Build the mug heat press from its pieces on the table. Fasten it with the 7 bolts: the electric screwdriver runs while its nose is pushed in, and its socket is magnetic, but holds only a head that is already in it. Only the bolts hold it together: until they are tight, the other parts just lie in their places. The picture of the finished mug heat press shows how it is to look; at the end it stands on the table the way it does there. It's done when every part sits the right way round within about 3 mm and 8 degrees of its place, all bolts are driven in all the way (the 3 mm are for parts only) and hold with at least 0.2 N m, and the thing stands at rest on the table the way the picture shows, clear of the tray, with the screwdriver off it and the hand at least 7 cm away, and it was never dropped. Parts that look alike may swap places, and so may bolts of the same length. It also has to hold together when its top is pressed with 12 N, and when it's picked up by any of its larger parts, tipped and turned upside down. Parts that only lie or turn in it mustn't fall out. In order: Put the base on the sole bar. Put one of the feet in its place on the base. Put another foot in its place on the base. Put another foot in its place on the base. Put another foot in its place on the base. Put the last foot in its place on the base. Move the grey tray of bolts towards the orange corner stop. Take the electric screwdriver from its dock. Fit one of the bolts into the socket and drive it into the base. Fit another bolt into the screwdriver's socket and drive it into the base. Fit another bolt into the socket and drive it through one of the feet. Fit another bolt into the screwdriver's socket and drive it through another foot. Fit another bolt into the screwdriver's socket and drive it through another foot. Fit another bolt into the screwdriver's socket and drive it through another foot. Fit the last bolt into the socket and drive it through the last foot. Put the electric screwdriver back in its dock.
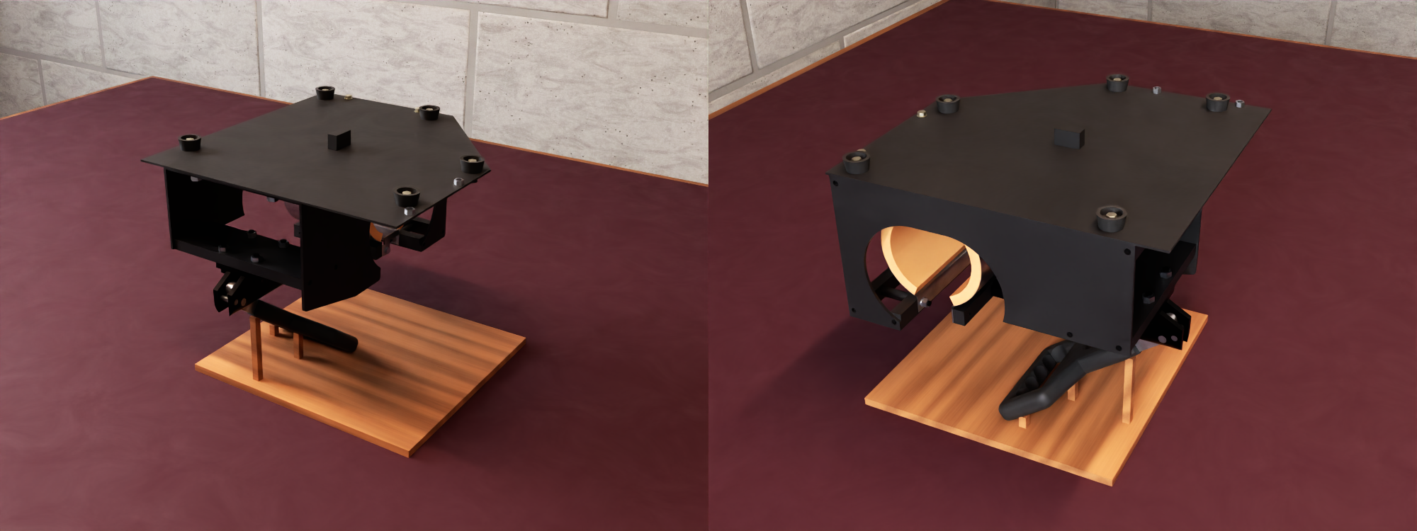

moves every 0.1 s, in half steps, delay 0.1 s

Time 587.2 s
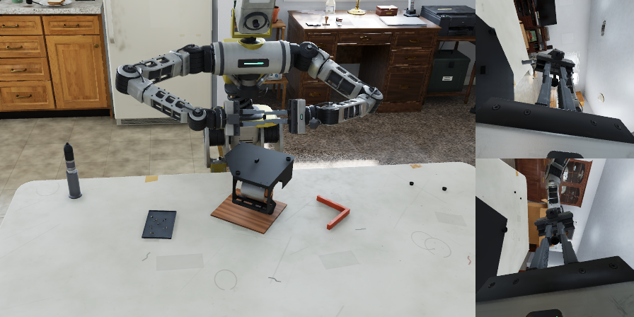C530 R530677628599500513496406534017e415658655 L531677627401500487496406534014e632685689

hold
hold
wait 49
L497500500500502500514
L497500500500502500512
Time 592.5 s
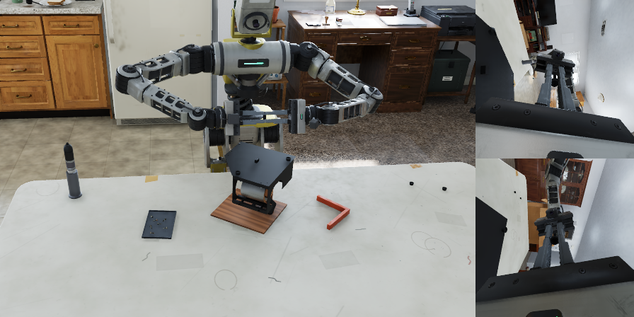C530 R530677628599500512496406534015e415658655 L531677628401500487496406534016e632685689

hold
hold
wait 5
L502500501
R500500500 L510500503
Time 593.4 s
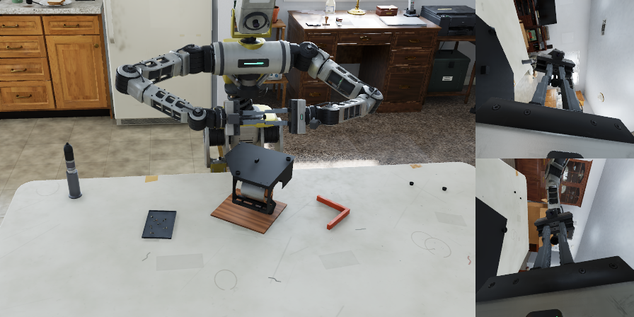C530 R531677628599500512496406534015e415658655 L531677628401500488496406534026e632685689

R490500499499500502500 L532502506
R477504496493500505500 L550506508500500497500
R472514500475498518500 L568514513503498490500
R472524500453494531500 L580522517507500482500
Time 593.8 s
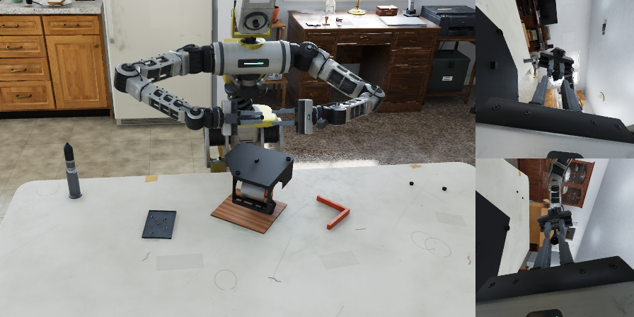C530 R528678627599504513499407538015e414658656 L538678629401502488494406534026e634685693

R470532501437488544500 L590536521511500475500
R469538503428480552500e507418511 L594550522513498472500
R466538503427472556500 L597554524513498469500
R463536503430464556500e519426505 L600556527514498468500
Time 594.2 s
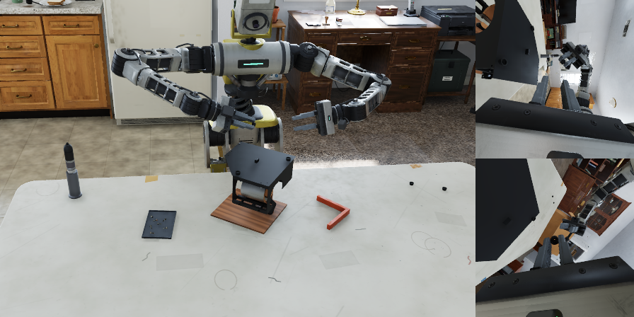C530 R521685628590541512517439577015e413645659 L558687634403521487476406526026e642678704

R459534502434456557500e523446498 L602554528514498465500
R459538499439450556500 L603556530514498465500
R460536498445446559500e537464484 L605554528513496466500
R462534499453440559500 L603552527513496466500
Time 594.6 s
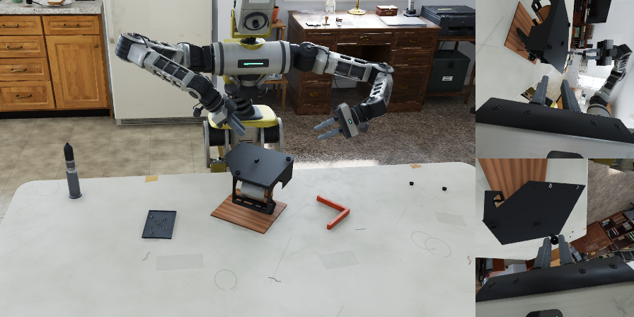C530 R512693628561578509501487599015e418632659 L580699640412546489453413515026e647670715

R462532499460436560500 L600552527513496466500
R462530499468434559500 L597552527513494466500
R463532500479438553500 L602552528513494466500
R467536501487448544500 L605552531513494466500
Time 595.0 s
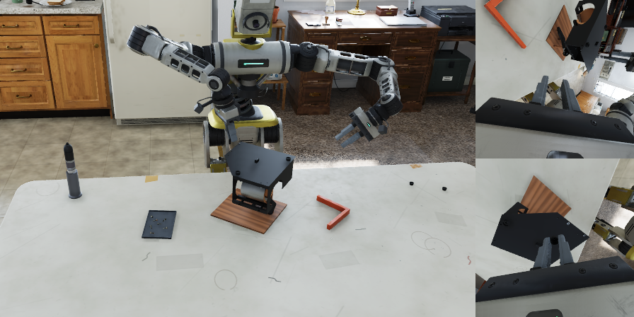C530 R504699628519598503456505590015e429624655 L602710646426567490433426505026e649666722

R479538500492468528500 L605554531511492465500
R490532502497486513500e513518485 L602554528510492467500
R496518502499496504500 L602552528510492467500
L603550527508492465500
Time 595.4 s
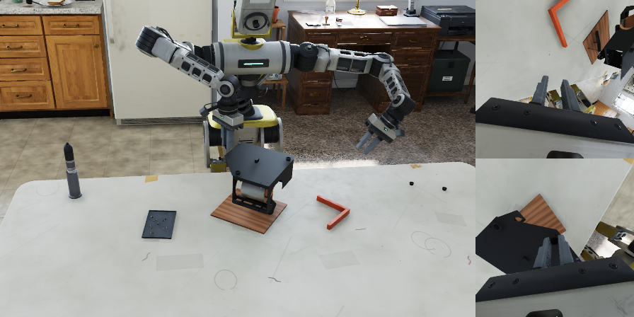C530 R500707628500600500438500578015e437624651 L624721652445583493417445496026e649664727

R500500500 L603548527508492465500
L603548524508492465500
L606550524508490465500
L609548526506490465500
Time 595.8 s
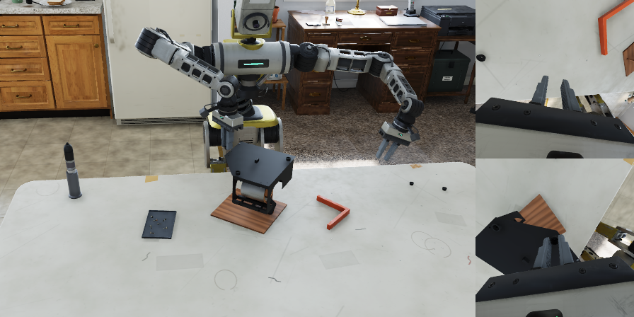C530 R500707628500600500438500578015e437625650 L646732658468595496406468487026e649664729

L610544525506492465500
L604540522506492468500
L584540518503492474500
L561542518502494479500
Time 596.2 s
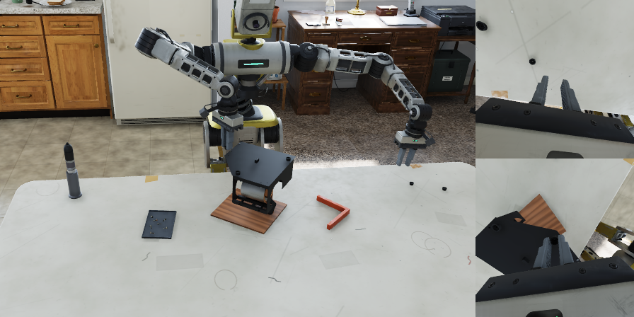C530 R500707628500600500438500578015e437625650 L669741664491600499402491480026e649665729

L536538510502496486500
L516530503501498493500
L504518501
hold
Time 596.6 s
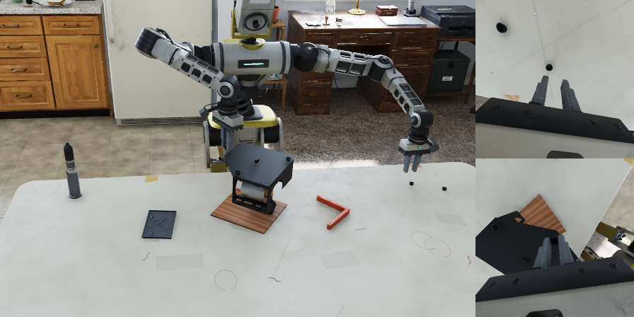C530 R500707628500600500438500578015e437625650 L676748666499600500403500477026e649667727

L500500500
hold
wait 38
R502506501 L503506500
R505516504 L508518499e500502487
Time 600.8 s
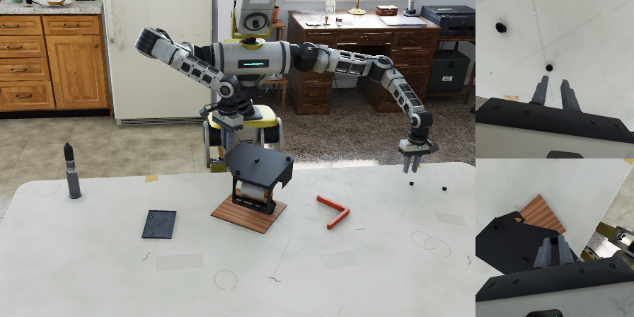C530 R500707628500600500438500578015e437625650 L676749666500600500403500477026e649667727

R505524504 L514530496
R505522504 L515538492
R503518503 L512542495
R502516501 L511538499
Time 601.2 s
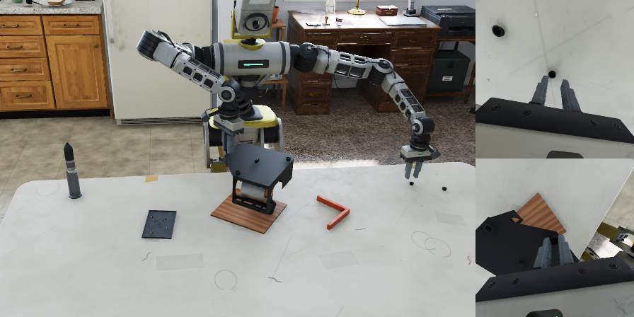C530 R501711629500600500438500578015e438626649 L678756665499600500403500477026e648669723

R502512501 L507528501
R500506503 L503516500
R500504503 L501508498
hold
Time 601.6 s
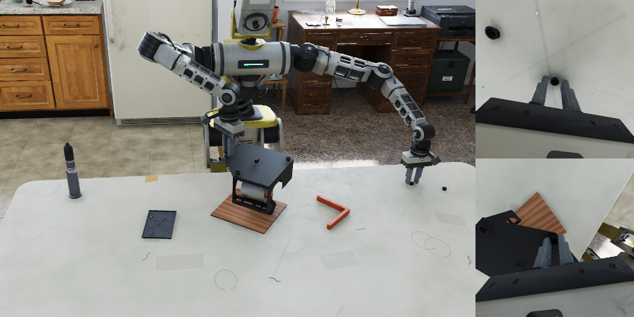C530 R501714629500600500438500578015e439628648 L680761665500600500403500477026e648673720

hold
R500500500500500500514 L500500500500500500474
R500500500500500500509
hold
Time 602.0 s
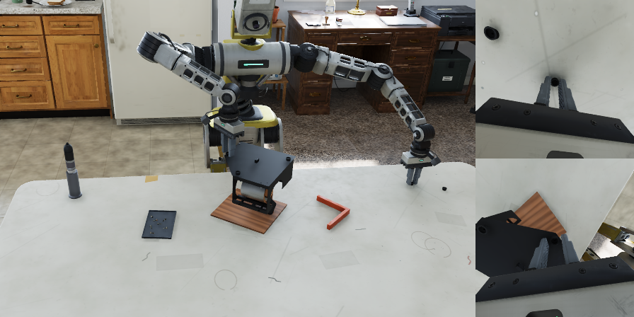C530 R501714629500600500438500578027e439628648 L680761664500600500403500477016e647673720

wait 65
R500496500 L500494500
R500486500 L501482498
R497472500501500498500 L493470496500502500500
R486462501503506497500 L471460497500510500500
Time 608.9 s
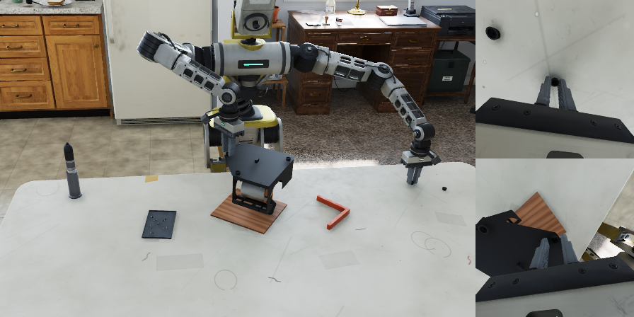C530 R501712629500600500438500578024e438627648 L680759664500600500403500477015e648672720

R469458500505514494500 L447456495500518500500
R448464500507522488500 L421460491500526500500
R428468499510528485500e403534547 L403464488500532500500
R412466496511534481500 L394466489500534500500
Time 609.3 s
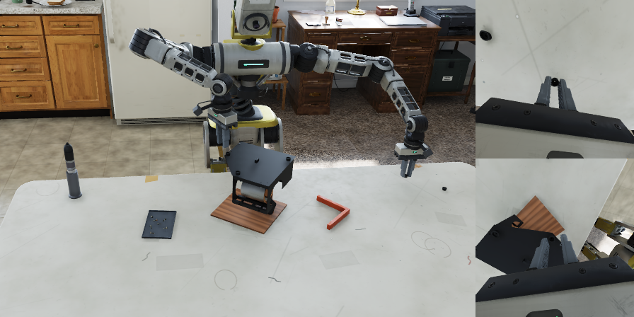C530 R495704629506600503445500584024e429627654 L669751663500600500401500490015e649667726

R407466492510536479500 L391464489502536501500
R410466492508536481500e414554574 L391460489502536501500
R417468493507532482500 L390458488500536503500
R429474495506528484500 L386460490500536503500
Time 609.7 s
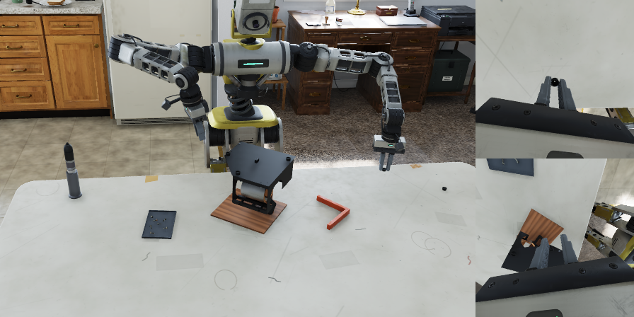C530 R478698628520598507466501594024e407637669 L649744661501600500401501513015e649664729

R446478496503522487500 L386464490500536500500
R464484496502516491500 L388464490500536500500
R477490496501510496500 L390466491502538501500
L393466491502536501500
